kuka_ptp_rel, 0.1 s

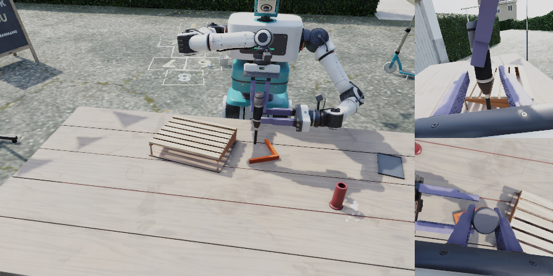R joints 100 13 -82 94 -99 96 -100, 496 0 252, 34 1 -94, 1 -100 -1, 36. L joints 37 35 -36 87 -50 63 -77, 491 25 220, 0 -100 -3, -100 0 0, 58. Torso joints 320. Base. Camera 1634 -20 875, -82 -13 -56, -15 99 0

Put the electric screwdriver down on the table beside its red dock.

R: GRIP(20.3)
L: PTP_REL {A1 0.28, A2 -0.74, A3 -0.57, A4 0.10, A5 -0.62, A6 -0.79, A7 0.36}
